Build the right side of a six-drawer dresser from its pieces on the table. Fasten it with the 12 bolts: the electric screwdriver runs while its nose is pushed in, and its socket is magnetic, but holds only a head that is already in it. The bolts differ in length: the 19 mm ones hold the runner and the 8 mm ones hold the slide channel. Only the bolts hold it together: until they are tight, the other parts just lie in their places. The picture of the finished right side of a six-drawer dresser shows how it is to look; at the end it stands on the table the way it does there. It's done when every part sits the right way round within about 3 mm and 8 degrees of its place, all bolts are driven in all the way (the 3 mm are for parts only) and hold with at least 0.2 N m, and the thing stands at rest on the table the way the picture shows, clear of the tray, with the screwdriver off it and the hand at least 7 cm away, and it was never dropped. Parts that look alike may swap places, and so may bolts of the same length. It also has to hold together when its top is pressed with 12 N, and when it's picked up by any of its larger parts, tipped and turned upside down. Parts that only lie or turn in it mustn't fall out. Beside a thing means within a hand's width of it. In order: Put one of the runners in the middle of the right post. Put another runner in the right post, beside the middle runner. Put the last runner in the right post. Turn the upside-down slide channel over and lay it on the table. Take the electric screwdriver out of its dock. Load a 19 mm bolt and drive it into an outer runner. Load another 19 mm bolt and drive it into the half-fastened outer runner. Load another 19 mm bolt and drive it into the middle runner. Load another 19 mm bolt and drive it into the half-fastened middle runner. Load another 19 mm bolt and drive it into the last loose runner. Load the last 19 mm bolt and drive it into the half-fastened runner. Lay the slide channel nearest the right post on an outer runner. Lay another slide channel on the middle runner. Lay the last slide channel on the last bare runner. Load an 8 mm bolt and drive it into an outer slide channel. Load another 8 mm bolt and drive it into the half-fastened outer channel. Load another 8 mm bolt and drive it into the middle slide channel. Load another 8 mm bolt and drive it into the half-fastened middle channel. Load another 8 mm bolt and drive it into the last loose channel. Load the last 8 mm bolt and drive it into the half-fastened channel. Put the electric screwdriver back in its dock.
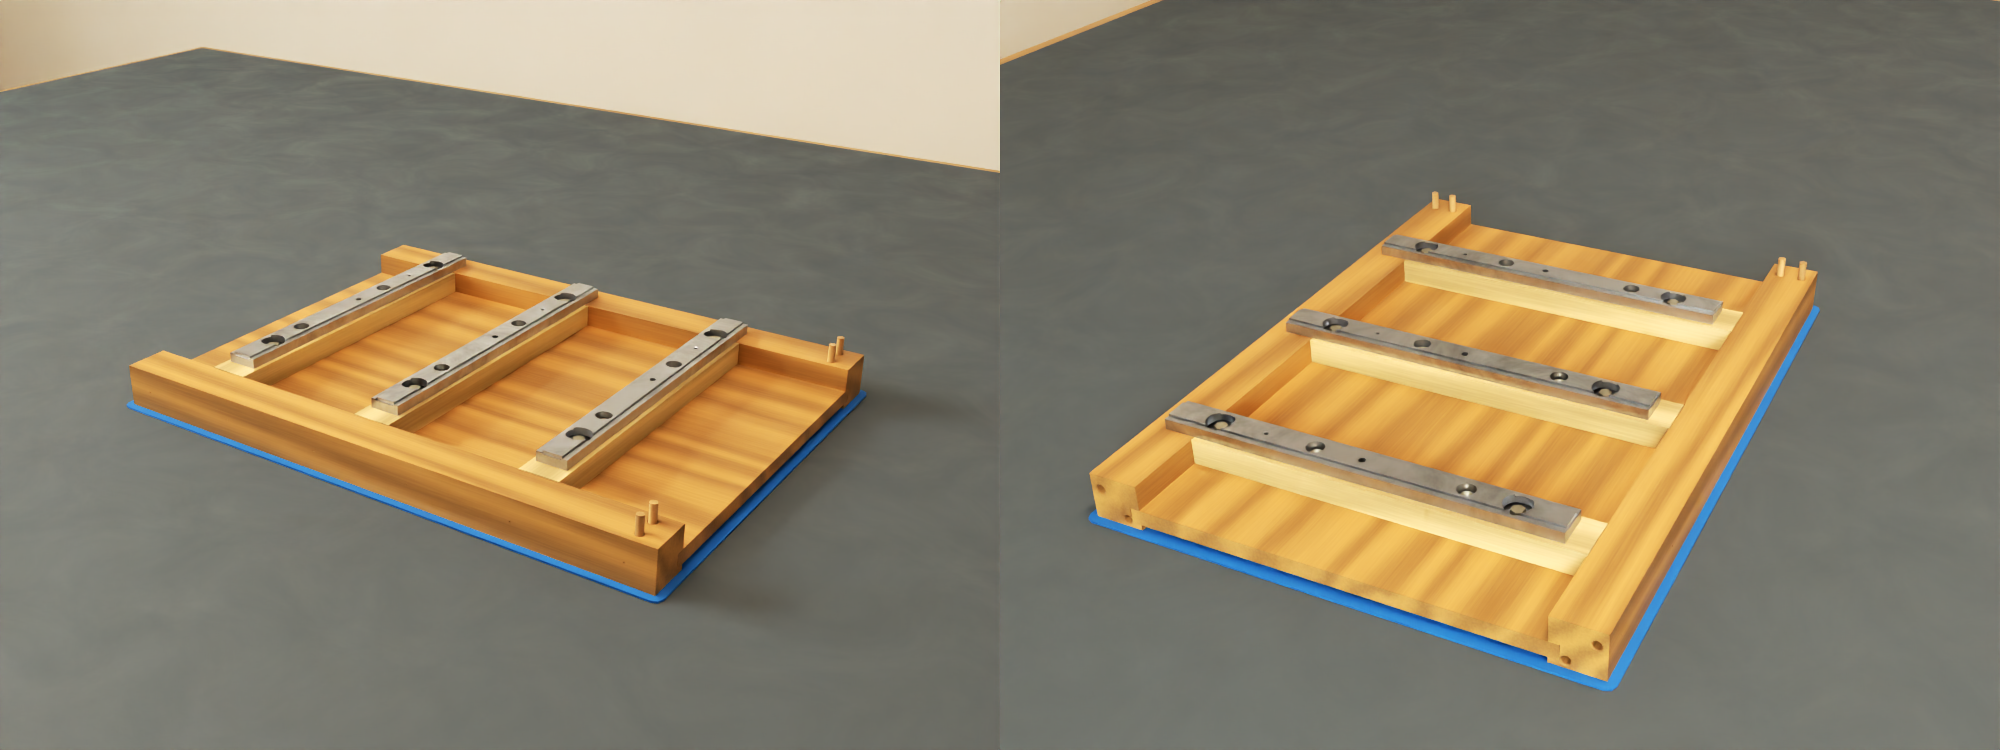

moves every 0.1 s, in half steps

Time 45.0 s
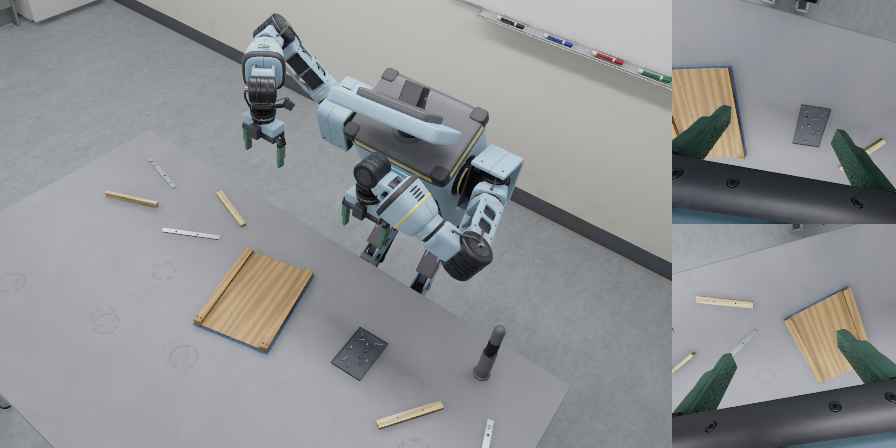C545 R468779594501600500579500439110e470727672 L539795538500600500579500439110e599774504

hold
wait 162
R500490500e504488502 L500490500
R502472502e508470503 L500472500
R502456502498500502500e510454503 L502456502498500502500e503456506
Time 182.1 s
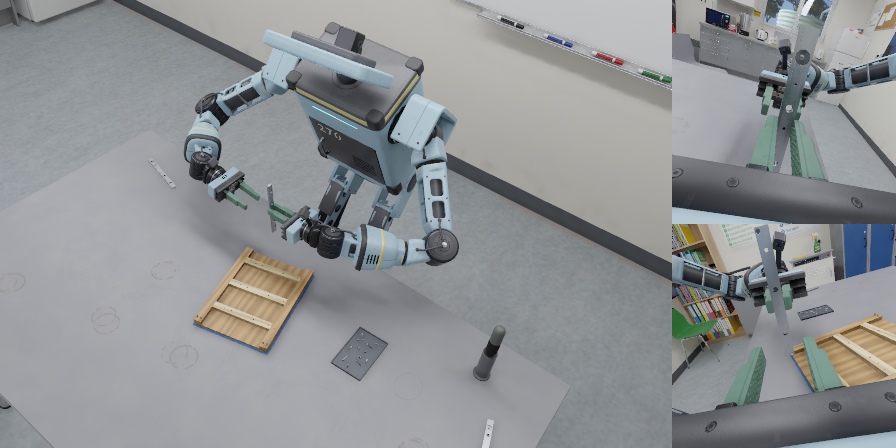C545 R458822594579513440439504421042e414818703 L475817580421507561560492579016e595818552

R450484546531502528500 L537534474506496452500
R450482546535502530500e458404533 L544536467507492444500
R450482548537502531500 L547538463507490442500
R448478548537504531500 L549538462505486442500
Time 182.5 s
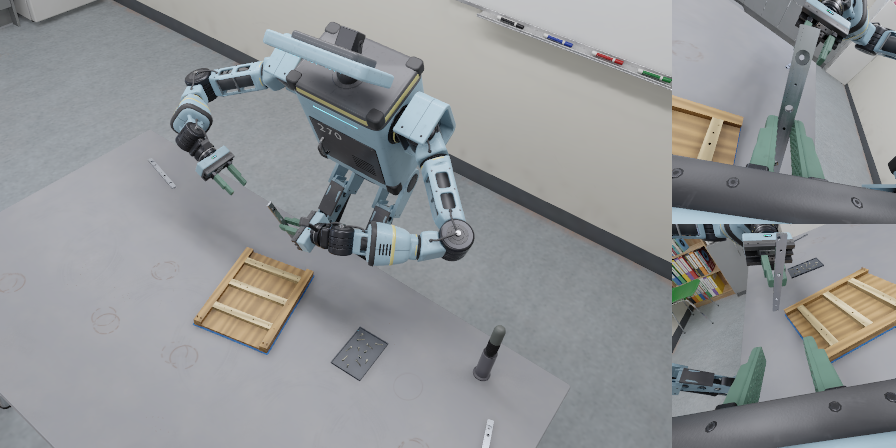C545 R447818605571545446436510424042e405799710 L485825573426536557546465582016e602803545

R446478548537506531500 L549540462505482442500
R446478548534506532500 L549538460503480444500
R448480548534506532500 L549538460503478446500
R448478548534506532500 L549538460501474446500
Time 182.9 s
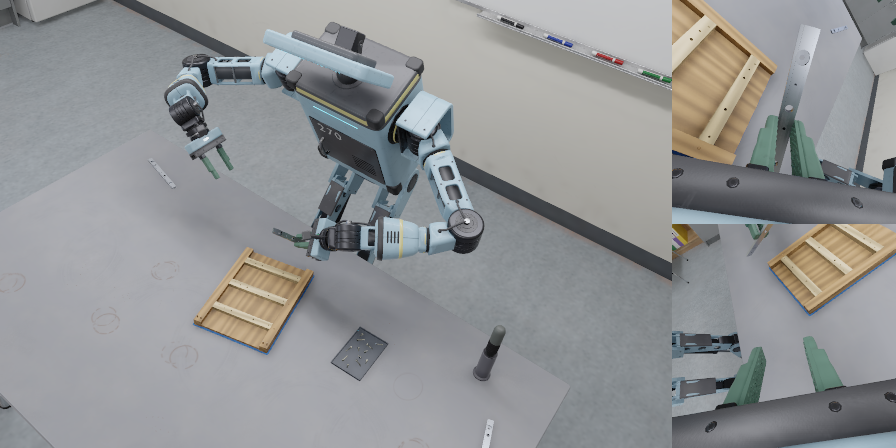C545 R435813615554574459429513431042e403786714 L496834564439564547514450586016e606791542

R446478548534506532500 L549538462498470447500
R444478549534508534500 L549536462496468449500
R444476549532508534500 L551534460494466451500e497468494
R444476549532508534500 L552534458492464451500
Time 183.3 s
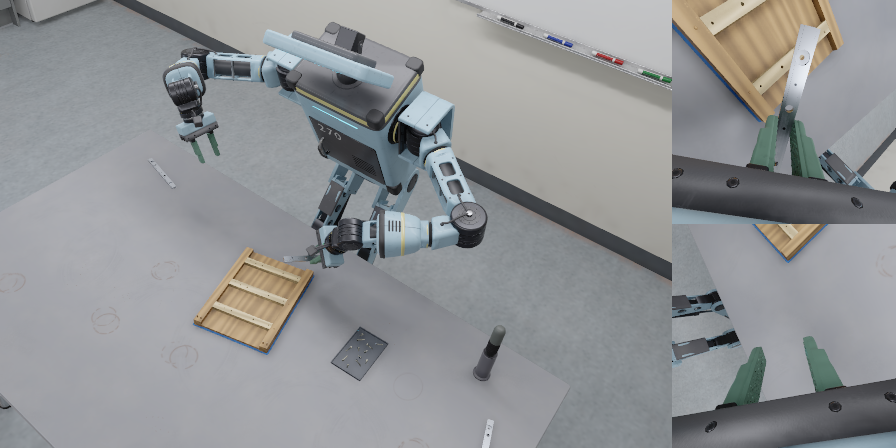C545 R422808626530593477422510438042e401779713 L508842555459586531473456585016e607783541

R446476550532508534500 L552534458492462453500
R448474548530508534500 L552532458489462456500
R452476543526508531500 L551532460485462458500
R464482532519506523500 L551532460483460462500
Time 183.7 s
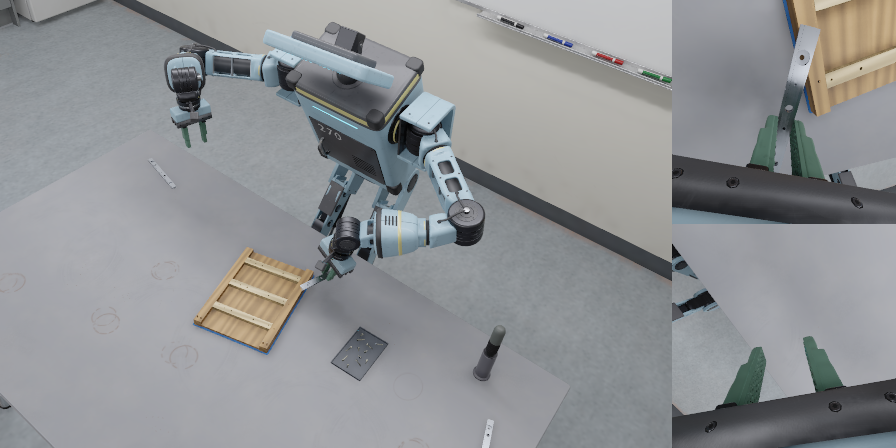C545 R411802636505600496416502445042e401775711 L519849546483598514437478575016e605780540

R477488519512504514500 L547532461482462466500
R489494509 L538536470483470472500
R498500502502498502500 L527540481486478480500e482504496
Re500492500 L513544492493488491500
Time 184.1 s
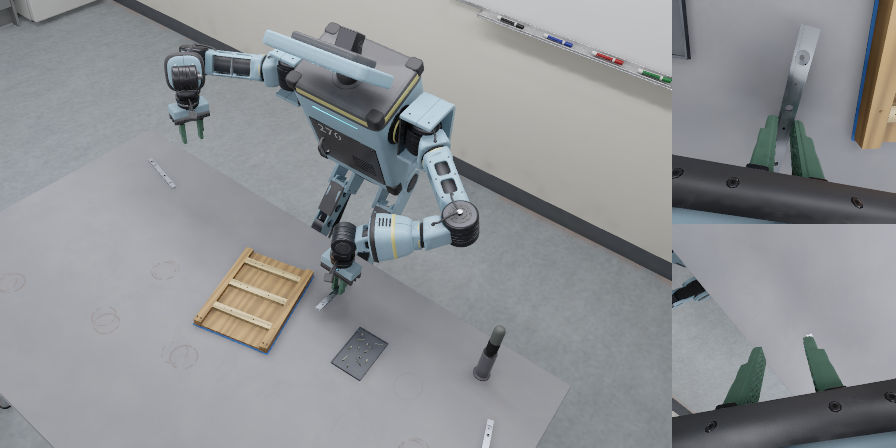C545 R409801638501600500416501446042e400774710 L526857540500600501421499561016e601781539

L504542497498496498500
R500498500 L502534500
L500522502
L498510502
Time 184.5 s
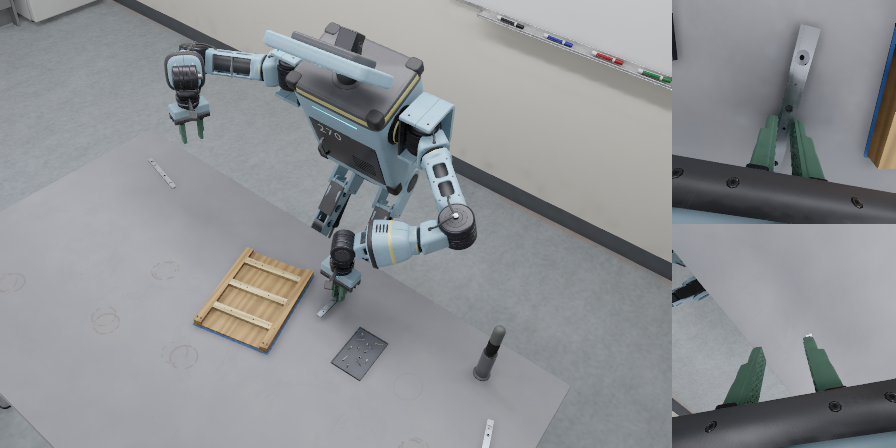C545 R409801638501600500416500446042e400773710 L527864540500600500420500561016e600784539

hold
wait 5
L500502500
L500506500
L500508500
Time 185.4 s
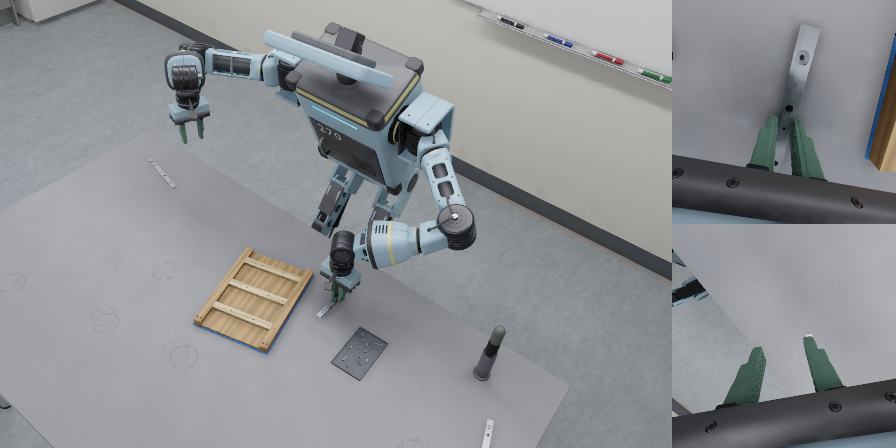C545 R409801638501600500416500446042e400773710 L527865540500600501420500561016e600784539

L500508500
L500508500
L500510498
L500500500
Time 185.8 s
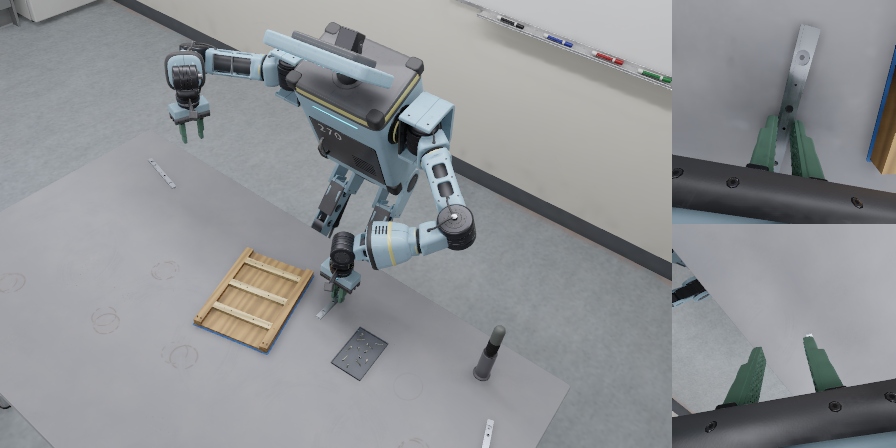C545 R409801638501600500416500446042e400773710 L527866540500600501420499561016e599785539

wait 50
L500500500500500500525
L500498500
hold
L500498498
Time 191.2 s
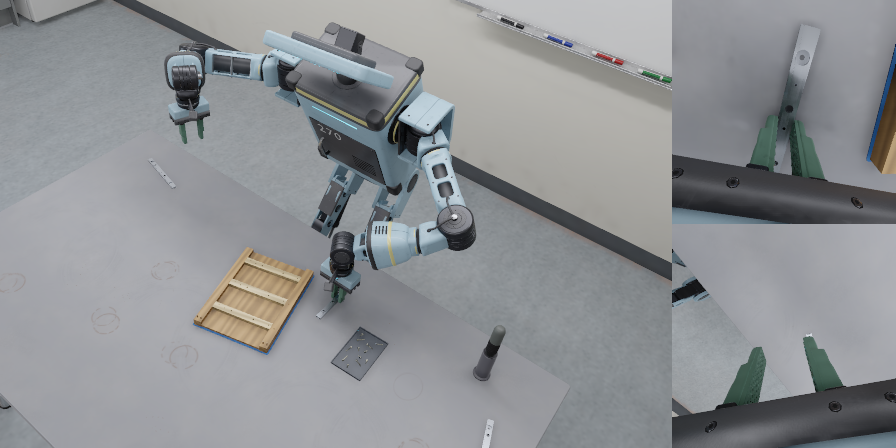C545 R409801638501600500416500446042e400773710 L527866540500600501421500561016e600785539

L500486498
L500464500
L500440502
L500416500
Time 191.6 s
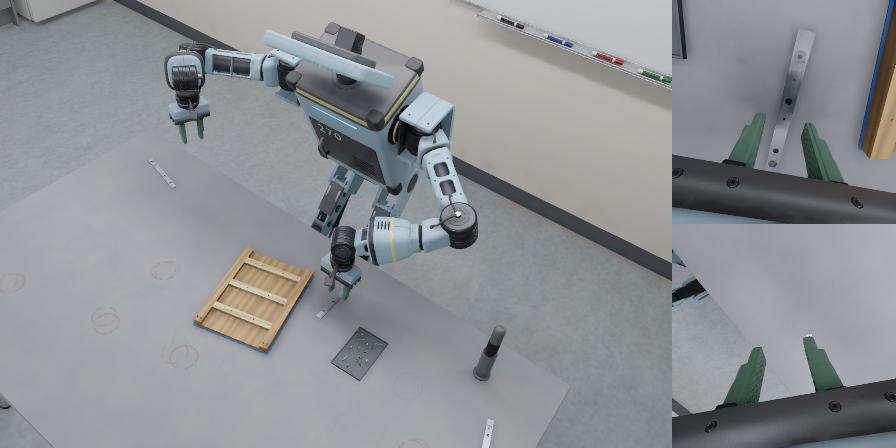C545 R409801638501600500416501446042e400773710 L527858540500600500421500561041e601782539

L500400500
L500394500e508454499
L498394500
L498396500
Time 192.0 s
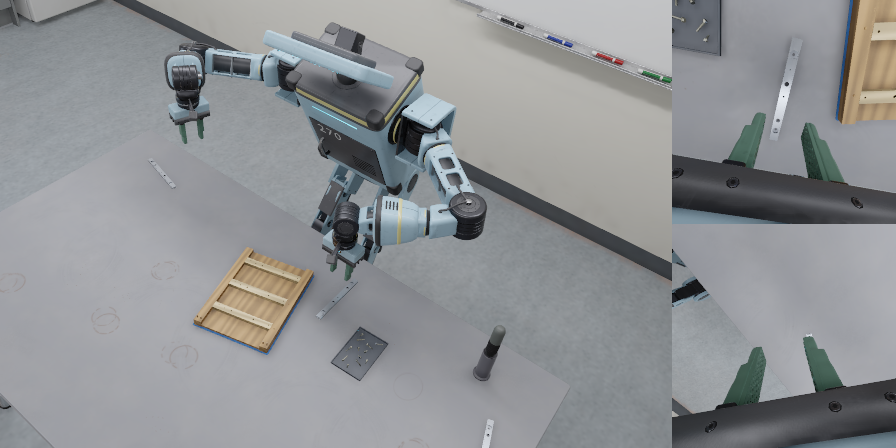C545 R409801638501600500416501446042e400773710 L527835540500600500421500561041e604773539

L500396500
L500396500
L500404500e496458501
L500426500
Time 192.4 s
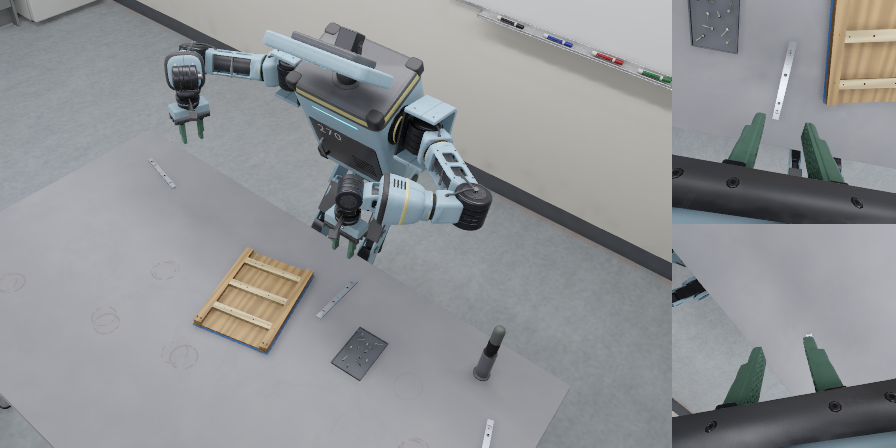C545 R409801638501600500416500446042e400773710 L527812540500600500421499561041e604764539

L500454500
L500480498
hold
L500500500
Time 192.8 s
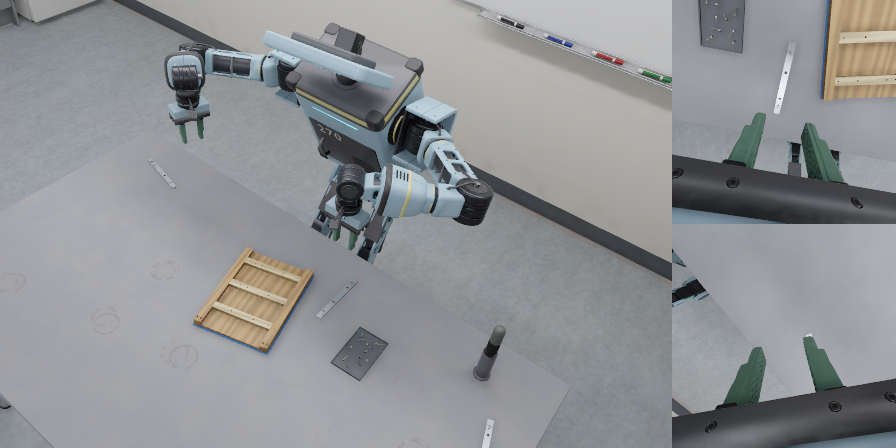C545 R409801638501600500416500446042e400773710 L527806540500600501421500561041e603762540

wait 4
B500501500
B500503500
B500505500
B500506500
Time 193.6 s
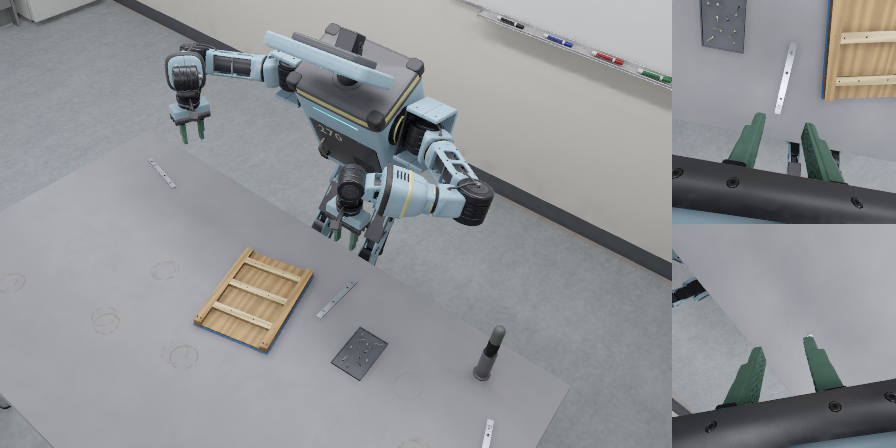C545 R410801638501600500416501446042e401773709 L527806539500600501421500561041e604762539

B500508500
B500510500
B500513500
B500515500
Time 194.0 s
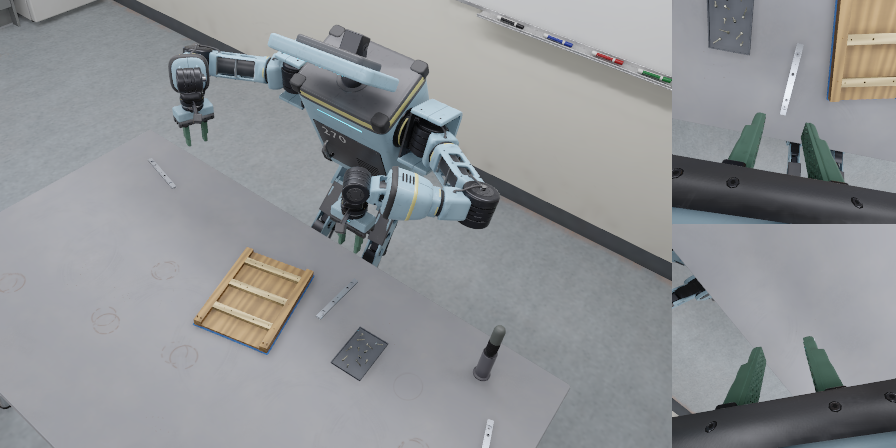C545 R413801635501600500416501446042e405773707 L531806537500600501421500561041e608762536

B500516500
B500517500
B500519500
B500521500
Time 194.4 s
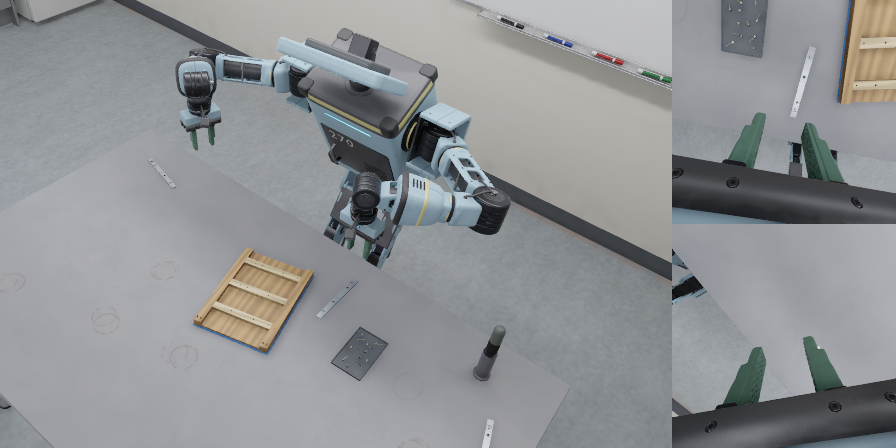C545 R419801630501600500416501446042e411773702 L537806532500600501421500561041e614762531

B500523500
B500525500
B500526500
B500527500
